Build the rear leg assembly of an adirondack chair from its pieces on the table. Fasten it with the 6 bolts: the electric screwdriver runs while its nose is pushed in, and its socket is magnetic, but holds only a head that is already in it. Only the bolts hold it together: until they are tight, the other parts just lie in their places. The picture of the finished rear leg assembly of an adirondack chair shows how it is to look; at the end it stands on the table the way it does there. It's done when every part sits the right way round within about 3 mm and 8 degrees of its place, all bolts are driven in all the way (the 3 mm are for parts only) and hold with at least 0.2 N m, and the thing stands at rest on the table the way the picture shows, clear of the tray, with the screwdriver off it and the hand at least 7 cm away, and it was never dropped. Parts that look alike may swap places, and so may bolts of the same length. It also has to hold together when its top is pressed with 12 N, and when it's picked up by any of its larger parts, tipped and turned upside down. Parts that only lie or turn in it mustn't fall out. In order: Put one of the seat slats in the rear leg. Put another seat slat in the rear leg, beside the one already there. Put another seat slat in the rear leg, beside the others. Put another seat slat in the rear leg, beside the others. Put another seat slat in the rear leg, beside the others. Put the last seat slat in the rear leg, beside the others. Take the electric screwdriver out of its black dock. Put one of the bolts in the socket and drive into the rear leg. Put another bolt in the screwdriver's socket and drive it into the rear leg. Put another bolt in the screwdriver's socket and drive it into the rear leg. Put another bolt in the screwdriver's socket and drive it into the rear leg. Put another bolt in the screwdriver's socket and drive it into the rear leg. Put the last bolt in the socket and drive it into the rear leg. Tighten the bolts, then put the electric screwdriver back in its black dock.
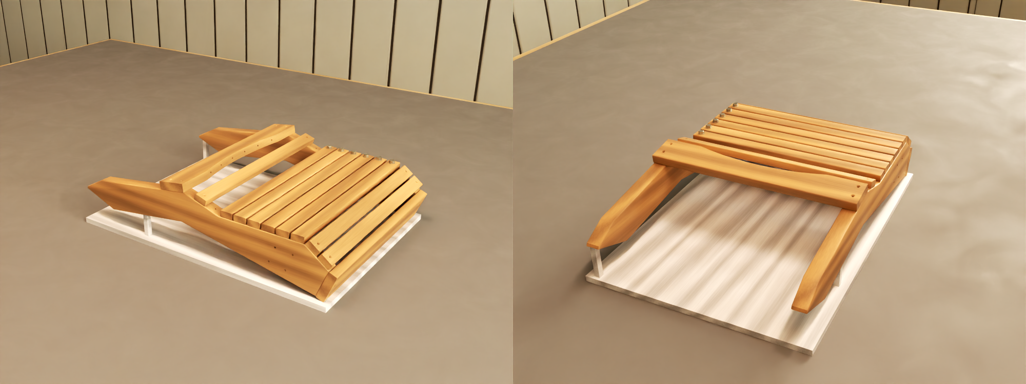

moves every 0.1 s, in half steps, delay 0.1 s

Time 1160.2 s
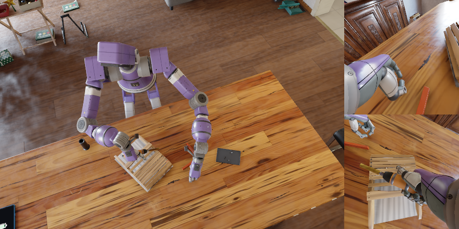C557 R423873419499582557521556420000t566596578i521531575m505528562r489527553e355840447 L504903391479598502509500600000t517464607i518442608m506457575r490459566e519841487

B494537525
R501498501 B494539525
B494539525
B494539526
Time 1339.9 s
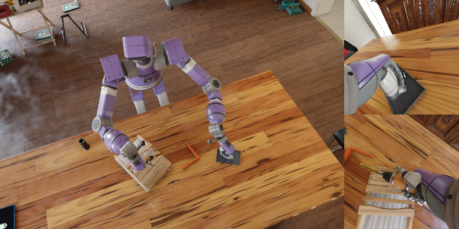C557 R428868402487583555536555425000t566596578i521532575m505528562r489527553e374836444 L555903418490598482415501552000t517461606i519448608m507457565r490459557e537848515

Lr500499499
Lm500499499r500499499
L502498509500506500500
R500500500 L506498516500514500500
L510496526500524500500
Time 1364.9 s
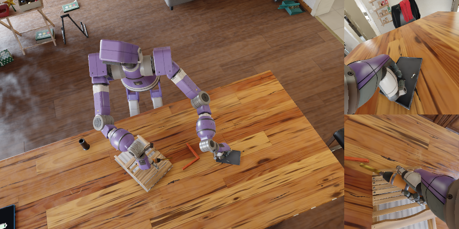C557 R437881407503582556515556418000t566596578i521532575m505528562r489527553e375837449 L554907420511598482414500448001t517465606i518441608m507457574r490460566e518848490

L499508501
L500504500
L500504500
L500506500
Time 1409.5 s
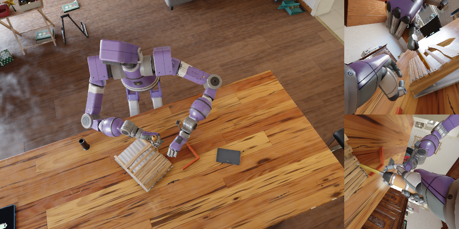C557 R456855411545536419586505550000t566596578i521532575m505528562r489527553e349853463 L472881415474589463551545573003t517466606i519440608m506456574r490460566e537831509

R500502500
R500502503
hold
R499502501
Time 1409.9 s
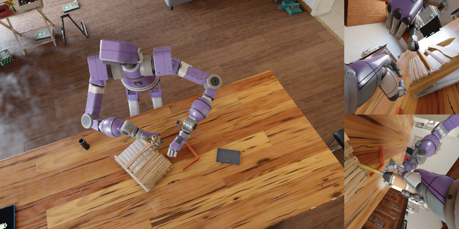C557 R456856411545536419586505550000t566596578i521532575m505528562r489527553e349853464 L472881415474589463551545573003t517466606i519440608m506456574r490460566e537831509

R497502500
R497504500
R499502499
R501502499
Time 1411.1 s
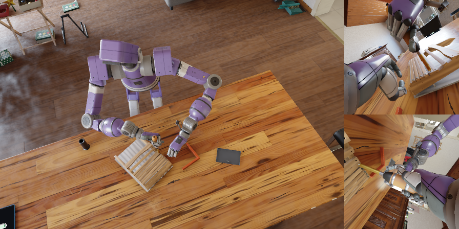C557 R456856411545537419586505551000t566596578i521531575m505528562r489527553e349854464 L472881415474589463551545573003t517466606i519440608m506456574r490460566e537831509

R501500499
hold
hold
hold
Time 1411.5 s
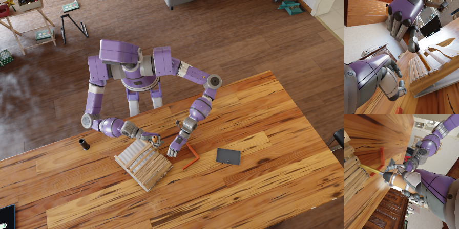C557 R457856411545537419586505550000t566596578i521531575m505528562r489527553e349853463 L472881415474589463551545573003t517466606i519440608m506456574r490460566e537831509

hold
hold
Re479462476
hold
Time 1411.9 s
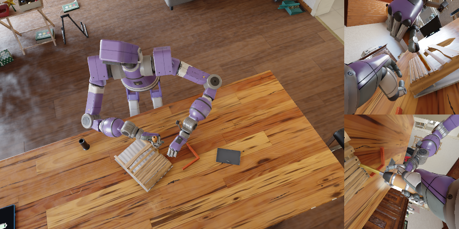C557 R457856411545537419586505551000t566596578i521531575m505528562r489527553e349853463 L472881415474589463551545573003t517466606i519440608m506456574r490460566e537831509

hold
hold
hold
hold
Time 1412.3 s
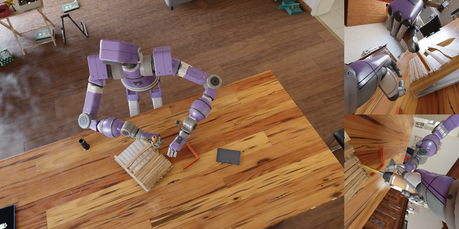C557 R457856411545537419586505551000t566596578i521531575m505528562r489527553e347849460 L472881415474589463551545573003t517466606i519440608m506456574r490460566e537831509

hold
hold
hold
hold
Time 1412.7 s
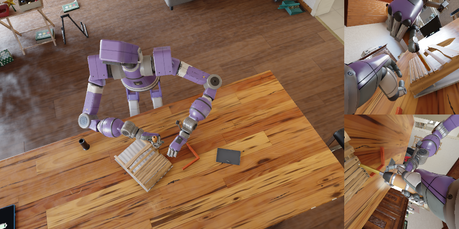C557 R457856411545537419586505551000t566596578i521531575m505528562r489527553e347849460 L472881415474589463551545573003t517466606i519440608m506456574r490460566e537831509

hold
hold
hold
hold
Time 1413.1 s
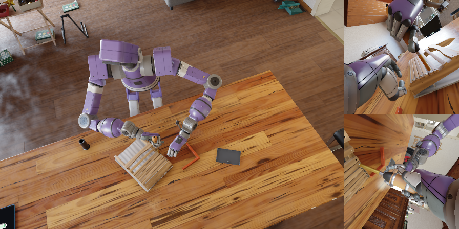C557 R457856411545537419586505551000t566596578i521531575m505528562r489527553e347849460 L472881415474589463551545573003t517466606i519440608m506456574r490460566e537831509

hold
hold
hold
hold
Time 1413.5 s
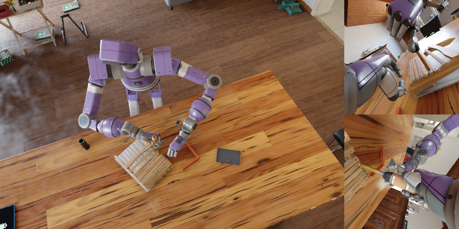C557 R457856411545537419586505551000t566596578i521531575m505528562r489527553e347849460 L472881415474589463551545573003t517466606i519440608m506456574r490460566e537831509

hold
hold
hold
hold
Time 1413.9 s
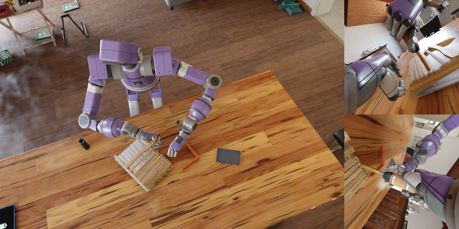C557 R457856411545537419586505551000t566596578i521531575m505528562r489527553e347849460 L472881415474589463551545573003t517466606i519440608m506456574r490460566e537831509

hold
hold
hold
hold
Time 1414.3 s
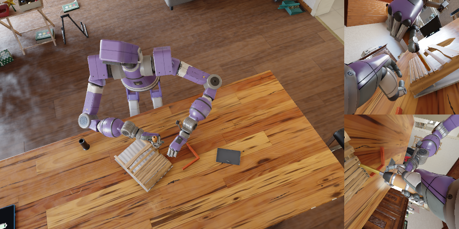C557 R457856411545537419586505551000t566596578i521531575m505528562r489527553e347849460 L472881415474589463551545573003t517466606i519440608m506456574r490460566e537831509

hold
hold
hold
hold
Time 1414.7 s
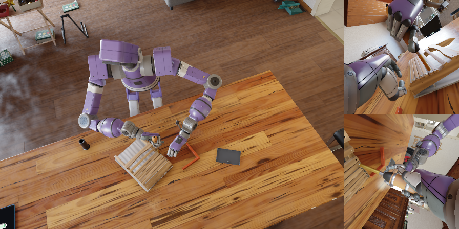C557 R457856411545537419586505551000t566596578i521531575m505528562r489527553e347849460 L472881415474589463551545573003t517466606i519440608m506456574r490460566e537831509

hold
hold
hold
hold
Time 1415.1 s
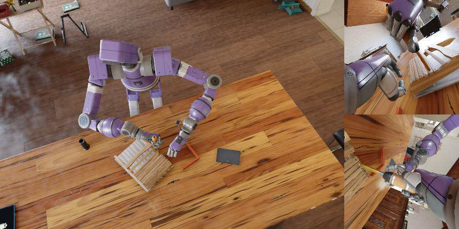C557 R457856411545537419586505551000t566596578i521531575m505528562r489527553e347849460 L472881415474589463551545573003t517466606i519440608m506456574r490460566e537831509

hold
hold
hold
hold
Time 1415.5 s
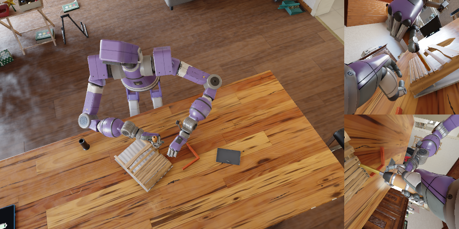C557 R457856411545537419586505551000t566596578i521531575m505528562r489527553e347849460 L472881415474589463551545573003t517466606i519440608m506456574r490460566e537831509

hold
hold
hold
hold
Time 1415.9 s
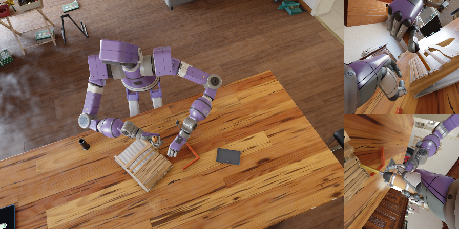C557 R457856411545537419586505551000t566596578i521531575m505528562r489527553e347849460 L472881415474589463551545573003t517466606i519440608m506456574r490460566e537831509

hold
hold
hold
hold
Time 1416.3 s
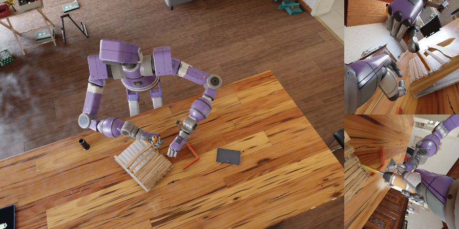C557 R457856411545537419586505551000t566596578i521531575m505528562r489527553e347849460 L472881415474589463551545573003t517466606i519440608m506456574r490460566e537831509

hold
R501498501
R503496500
R501494499
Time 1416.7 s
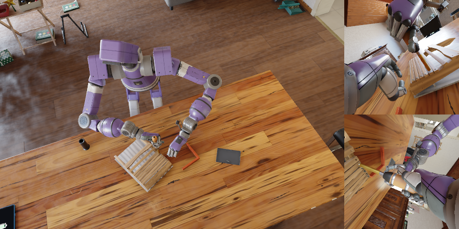C557 R457856411545537419586505551000t566596578i521531575m505528562r489527553e347849460 L472881415474589463551545573003t517466606i519440608m506456574r490460566e537831509

hold
hold
hold
hold
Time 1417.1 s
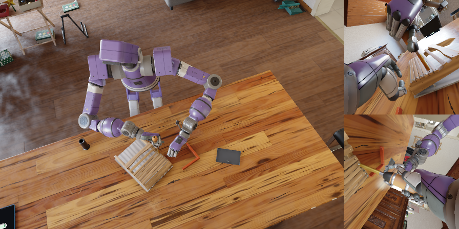C557 R457856410545536419586505551000t566596578i521532575m505528562r489527553e347848460 L472881415474589463551545573003t517466606i519440608m506456574r490460566e537831509

hold
hold
hold
hold
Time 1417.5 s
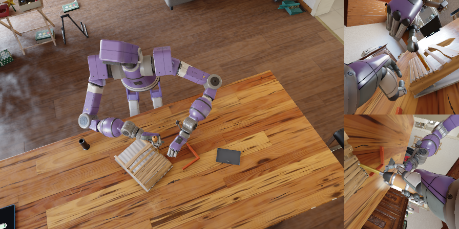C557 R457856410546536419586505551000t566596578i521532575m505528562r489527553e347848460 L472881415474589463551545573003t517466606i519440608m506456574r490460566e537831509

hold
hold
hold
hold
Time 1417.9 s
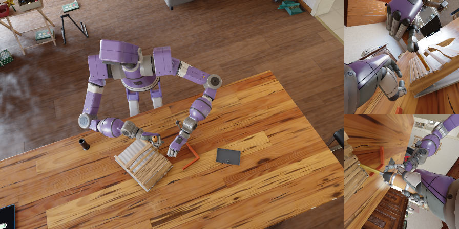C557 R457856410545536419586505551000t566596578i521532575m505528562r489527553e347848460 L472881415474589463551545573003t517466606i519440608m506456574r490460566e537831509

hold
hold
hold
hold
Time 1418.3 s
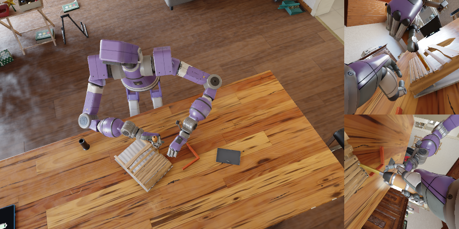C557 R457856410545536419586505551000t566596578i521532575m505528562r489527553e347848460 L472881415474589463551545573003t517466606i519440608m506456574r490460566e537831509

hold
hold
hold
hold
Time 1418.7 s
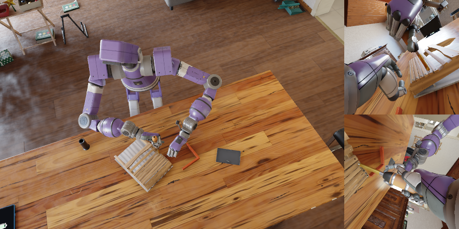C557 R457856410545536419586505551000t566596578i521532575m505528562r489527553e347848460 L472881415474589463551545573003t517466606i519440608m506456574r490460566e537831509

hold
hold
hold
hold
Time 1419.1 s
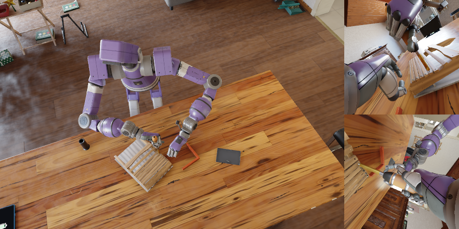C557 R457856410546536419586505551000t566596578i521532575m505528562r489527553e347848460 L472881415474589463551545573003t517466606i519440608m506456574r490460566e537831509

hold
hold
hold
hold
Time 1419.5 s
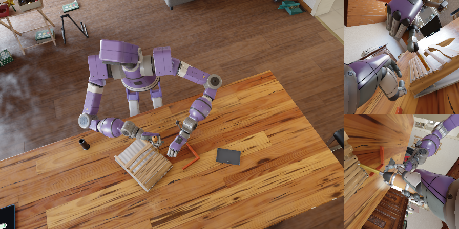C557 R457856410546536419586505551000t566596578i521532575m505528562r489527553e347848460 L472881415474589463551545573003t517466606i519440608m506456574r490460566e537831509

hold
hold
hold
hold
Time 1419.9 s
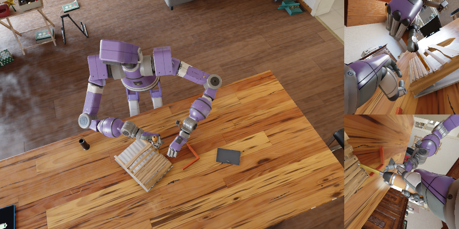C557 R457856410546536419586505551000t566596578i521532575m505528562r489527553e347848460 L472881415474589463551545573003t517466606i519440608m506456574r490460566e537831509

hold
hold
hold
hold
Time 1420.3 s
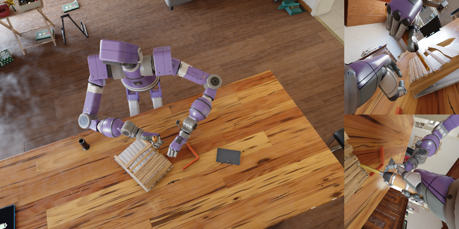C557 R457856410546536419586505551000t566596578i521532575m505528562r489527553e347848460 L472881415474589463551545573003t517466606i519440608m506456574r490460566e537831509

hold
hold
hold
hold
